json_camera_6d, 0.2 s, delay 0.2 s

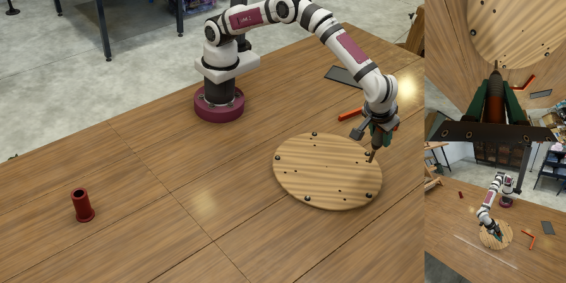R 438 -11 1096, 34 41 85, -56 -63 53, 32. Camera 867, 1 -75 -67
{"arm": {"position": [0.438, -0.011, 1.096], "rotation": [-0.755, 0.656, -0.020, -0.563, -0.631, 0.534], "gripper": 0.032}}

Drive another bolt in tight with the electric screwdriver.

{"arm": {"position": [0.429, 0.025, 1.040], "rotation": [-0.831, 0.546, -0.109, -0.480, -0.602, 0.638], "gripper": 0.000}}
